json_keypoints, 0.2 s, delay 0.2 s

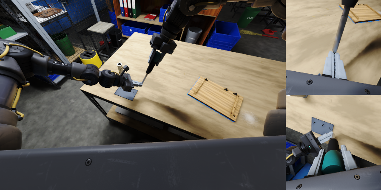R 537 -80 255, -10 38 -92, 3 -92 -38, 36. L 516 -5 98, 22 -82 -53, -97 -26 0, 2. Base. Camera 120 -4 581, 54 -3 -84, -5 -100 0
{"right": {"points": [549.1, -125.1, 365.4, 536.5, -54.4, 265.4, 538.0, -105.8, 244.3]}, "left": {"points": [489.7, 93.1, 162.5, 505.5, -7.7, 98.4, 526.3, -2.1, 98.4]}, "base": [0.0, 0.0, 0.000]}

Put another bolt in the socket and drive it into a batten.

{"right": {"points": [549.0, -128.4, 372.7, 537.2, -73.4, 266.2, 537.8, -92.5, 258.3]}, "left": {"points": [489.4, 93.0, 163.2, 505.8, -7.9, 99.6, 525.5, -2.7, 99.6]}}
